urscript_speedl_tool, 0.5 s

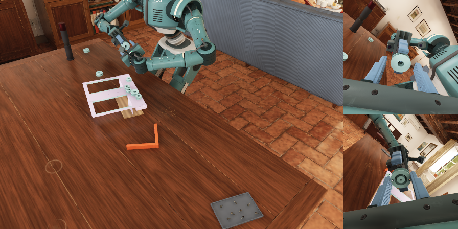R -232 576 1260, 44 0 -90, -50 -83 -24, 40. L -219 577 1235, -44 -1 90, 75 -55 36, 57. Base. Camera 1554, 1 64 77, 100 -2 0

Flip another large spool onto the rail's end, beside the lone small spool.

speedl(in_tool([0.000, 0.000, 0.000, 0.00, 0.00, 0.00]), a=5) # right
rq_move(169) # right
speedl(in_tool([-0.001, -0.001, 0.007, 0.00, 0.00, 0.00]), a=5) # left
rq_move(168) # left
set_base([0.000, 0.000, 0.000])
